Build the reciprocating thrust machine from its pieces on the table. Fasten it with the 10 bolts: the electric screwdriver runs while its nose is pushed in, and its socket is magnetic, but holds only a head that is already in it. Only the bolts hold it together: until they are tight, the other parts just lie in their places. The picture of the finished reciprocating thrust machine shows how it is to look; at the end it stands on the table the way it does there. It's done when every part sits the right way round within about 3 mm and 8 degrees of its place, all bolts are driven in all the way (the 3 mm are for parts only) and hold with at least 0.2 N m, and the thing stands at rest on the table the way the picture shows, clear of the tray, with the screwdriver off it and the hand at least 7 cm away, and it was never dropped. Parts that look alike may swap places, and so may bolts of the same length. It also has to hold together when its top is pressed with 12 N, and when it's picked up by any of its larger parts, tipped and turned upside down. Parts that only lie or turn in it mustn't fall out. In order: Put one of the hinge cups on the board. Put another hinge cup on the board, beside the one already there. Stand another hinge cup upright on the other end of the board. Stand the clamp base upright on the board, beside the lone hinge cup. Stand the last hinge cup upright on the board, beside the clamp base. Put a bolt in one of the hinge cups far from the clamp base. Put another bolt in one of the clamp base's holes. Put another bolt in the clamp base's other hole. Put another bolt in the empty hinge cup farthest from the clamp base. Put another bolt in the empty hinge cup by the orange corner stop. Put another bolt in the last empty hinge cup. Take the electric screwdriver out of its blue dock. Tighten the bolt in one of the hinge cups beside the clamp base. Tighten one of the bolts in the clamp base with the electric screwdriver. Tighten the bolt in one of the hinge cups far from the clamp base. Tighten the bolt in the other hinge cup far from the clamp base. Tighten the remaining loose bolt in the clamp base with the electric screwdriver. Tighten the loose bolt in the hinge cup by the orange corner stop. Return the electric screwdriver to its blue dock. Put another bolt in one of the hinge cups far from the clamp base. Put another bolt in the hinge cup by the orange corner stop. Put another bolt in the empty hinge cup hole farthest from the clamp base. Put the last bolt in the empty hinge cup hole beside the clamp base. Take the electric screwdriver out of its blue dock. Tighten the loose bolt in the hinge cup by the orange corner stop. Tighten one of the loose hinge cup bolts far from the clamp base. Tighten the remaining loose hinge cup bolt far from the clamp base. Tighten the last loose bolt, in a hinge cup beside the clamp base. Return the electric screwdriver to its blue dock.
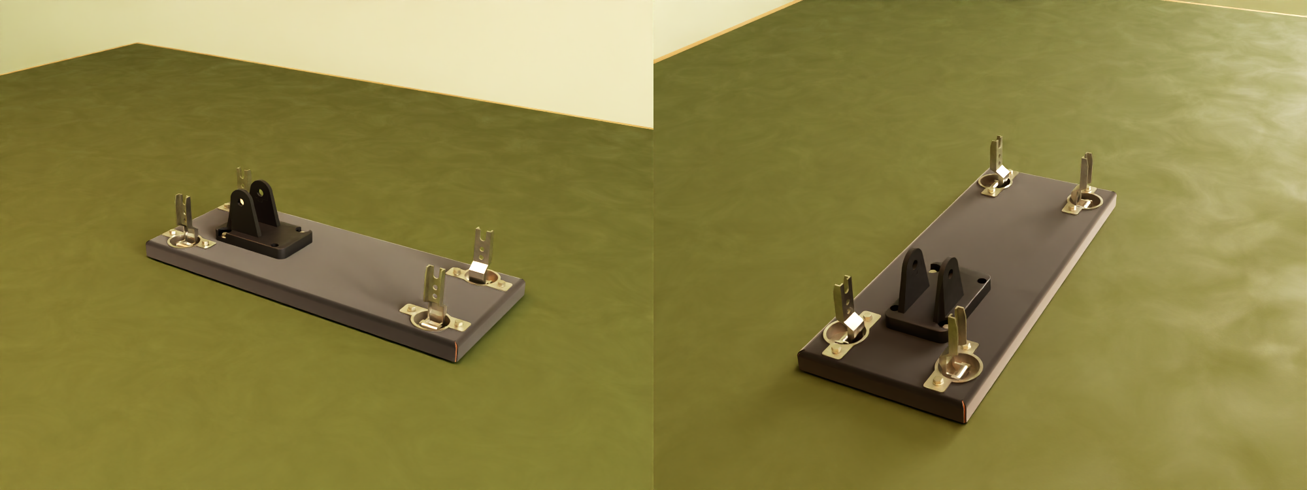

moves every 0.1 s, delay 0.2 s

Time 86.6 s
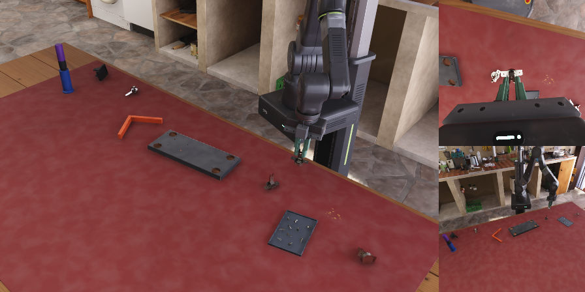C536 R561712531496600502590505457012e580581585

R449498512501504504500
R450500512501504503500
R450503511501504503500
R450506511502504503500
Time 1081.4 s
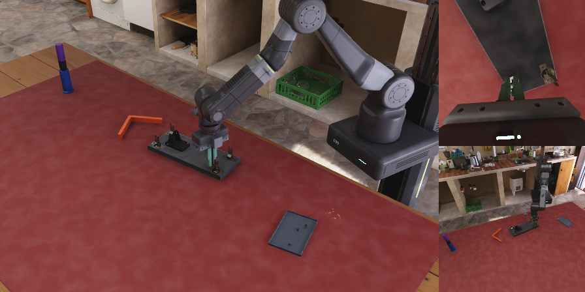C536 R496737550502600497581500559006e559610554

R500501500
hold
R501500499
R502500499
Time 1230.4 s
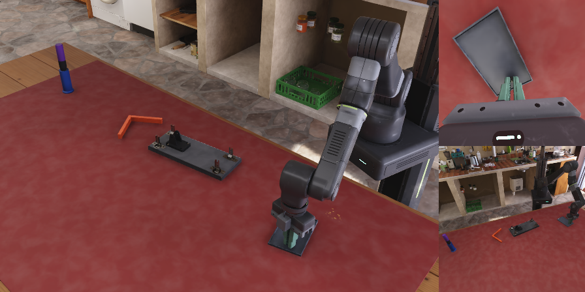C536 R550742469500600500563500422006e594611508

R501494506500520500500
R502497507500524500500
R503498507500528500500
R502499507500530500500
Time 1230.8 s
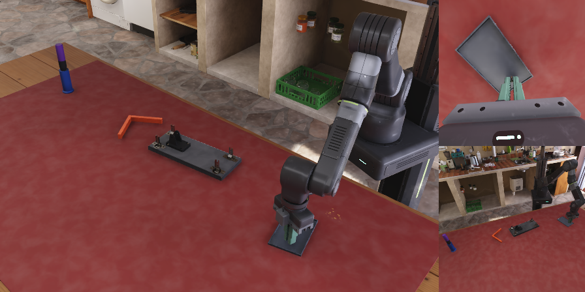C536 R551740470500600500546500411006e594609509

R502499507500530500500
R502500507500529500500
R502500507500527500500
R502502506500522500500
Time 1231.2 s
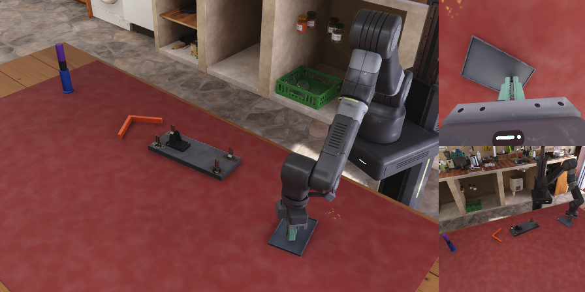C536 R551739472500600500503500400006e594608510

R502504505500516501500
R501505504500510501500
R500505502500505500500
R500504501
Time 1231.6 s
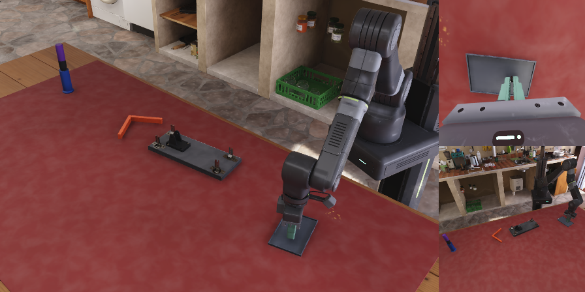C536 R552741475500600500468500405006e594608510

R500502501
R501500501
hold
hold
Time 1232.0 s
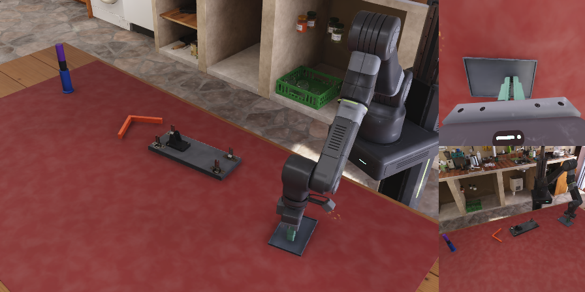C536 R552743475500600500465500406006e594609510

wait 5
R500500501499500500514
R500500501499500500507
R500499501
hold
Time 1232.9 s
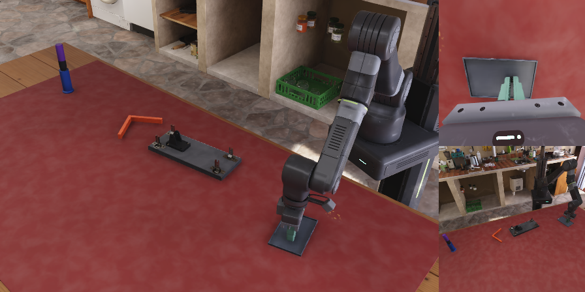C536 R552743475500600500466500406006e594609510

hold
hold
R500498501
R500495501
R501491501
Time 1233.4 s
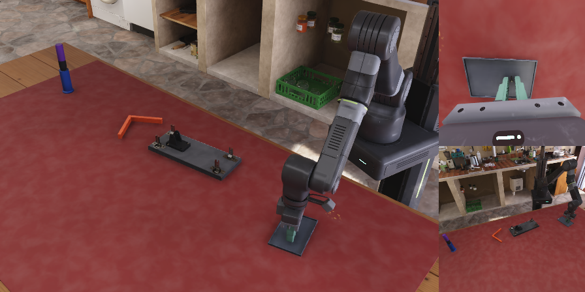C536 R552743475500600500466500406013e594609510

R501487501
R500485501
R500486501
R500490501
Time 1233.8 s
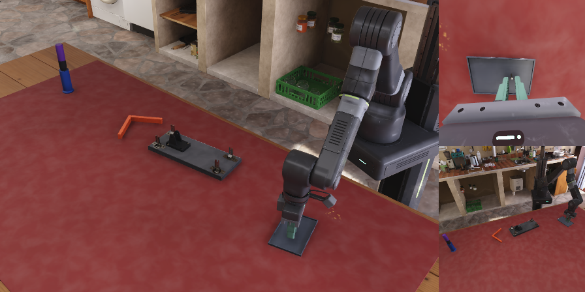C536 R552738475500600500466500406013e595606512

R501495501
hold
R500499501
hold
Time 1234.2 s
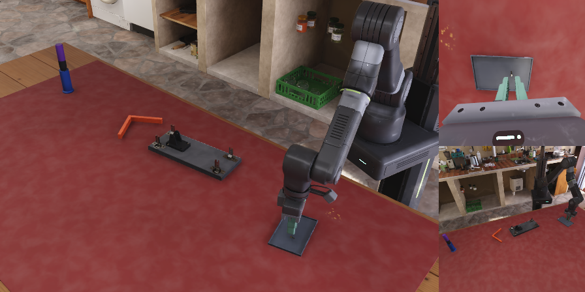C536 R552735475500600500466500406013e596604513

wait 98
R500499501500501498500
R499498502498501495500
R497498503496500490500
R496497503494500485500
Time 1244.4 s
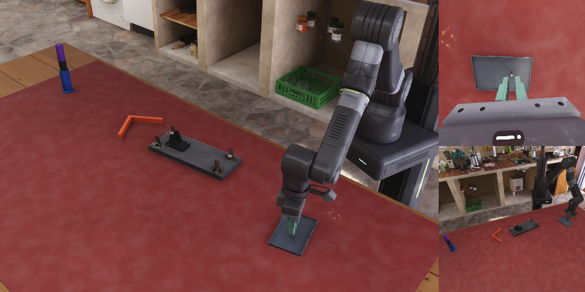C536 R552735475502600499465500406013e596604513

R494495503492501480500
R493493504491501476500
R492491504490501473500
R492491504489501472500
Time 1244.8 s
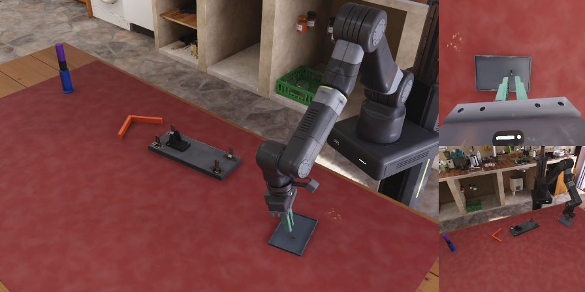C536 R549733476531594487464500407013e583608518

R492491505489501472500
R492492505490500473500
R492497504491500477500
R494503504493501482500
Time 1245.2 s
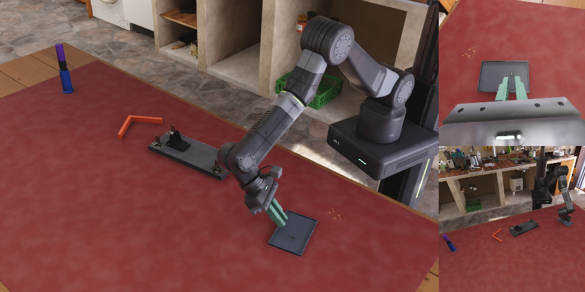C536 R546730477562574475462500407013e570617522

R497508503495501487500
R498512502497500493500
R500512501499500497500
R501509501500500499500
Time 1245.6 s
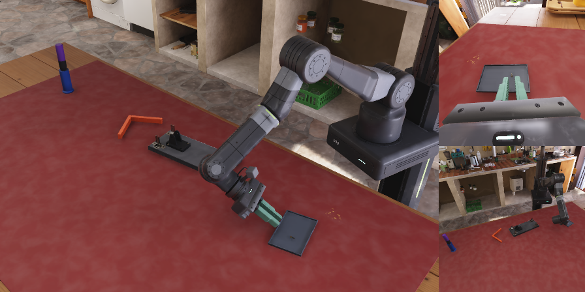C536 R543732479577554468462500408013e558631524

R501505501
hold
hold
hold
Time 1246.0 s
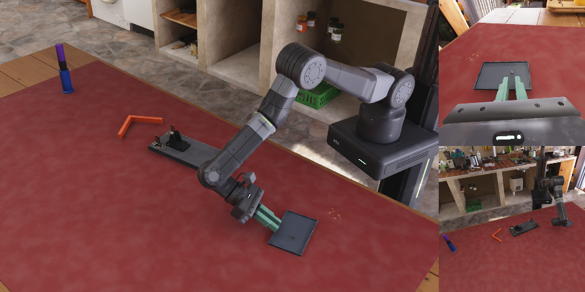C536 R543736479578553468462500408013e556635523

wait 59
R503500499
R506501498
R511503497
R514504496
R514504496
